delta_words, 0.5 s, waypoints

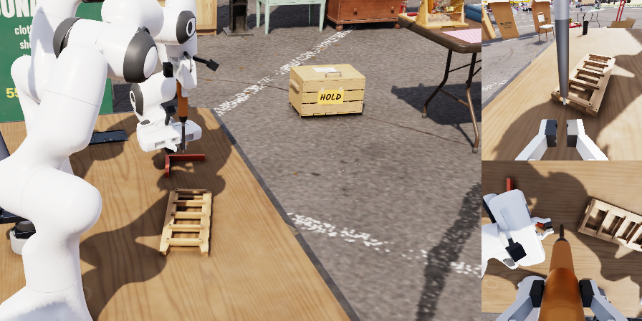R -156 621 1765, 0 100 1, 32 0 -95, 34. L -172 821 1801, 51 17 -84, -86 4 -51, 9. Camera 940, 1 43 90, 100 -2 0

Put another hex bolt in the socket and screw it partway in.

R right 20 down 10 near 60 cw 1 close 34 L left 20 down 20 away 100 tipaway 25 cw 8 tipright 10 open 5
